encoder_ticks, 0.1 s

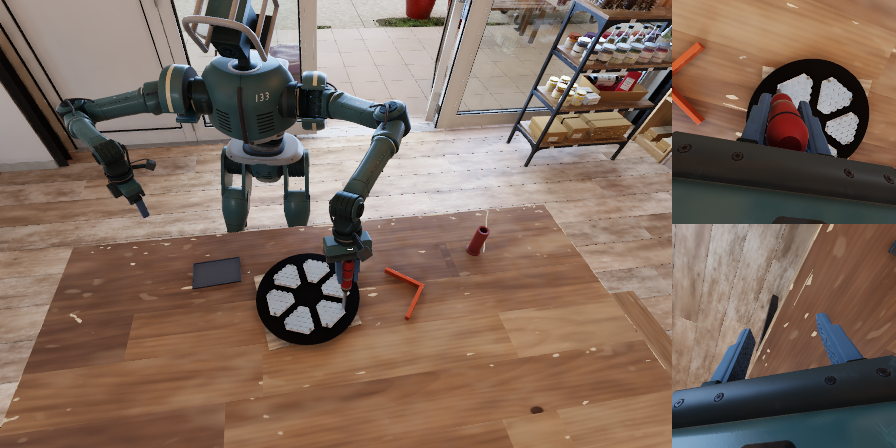R joints 50 77 -49 128 -95 96 -91, 339 -320 154, 0 1 -100, 66 75 0, 70. L joints 113 44 -122 77 -81 68 -137, 599 329 210, 26 6 -96, 24 -97 0, 30. Torso joints 360. Base. Camera 1100 282 983, -66 1 -75, -2 100 4
2617,2926,1490,3503,963,3142,1009,70,3336,2545,661,2920,1128,2821,495,30,360,0,0,2048

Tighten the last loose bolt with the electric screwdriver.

2616,2927,1490,3505,963,3141,1009,70,3335,2547,660,2925,1125,2818,499,0,360,0,0,2048
